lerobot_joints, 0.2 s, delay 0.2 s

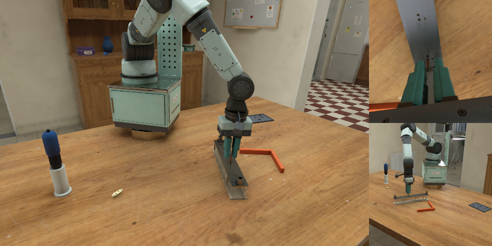R joints -37 56 32 101 -47 38 -102, 251 387 89, 0 -3 -100, 30 -95 2, 14. Camera 911 387 472, -89 -21 -40, -24 97 2
{"j1.pos": -36.5, "j2.pos": 56.2, "j3.pos": 31.6, "j4.pos": 101.3, "j5.pos": -46.6, "j6.pos": 38.0, "j7.pos": -101.8, "grip.pos": 15}

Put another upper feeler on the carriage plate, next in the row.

{"j1.pos": -37.1, "j2.pos": 57.4, "j3.pos": 30.8, "j4.pos": 100.8, "j5.pos": -47.2, "j6.pos": 37.3, "j7.pos": -101.4, "grip.pos": 1}
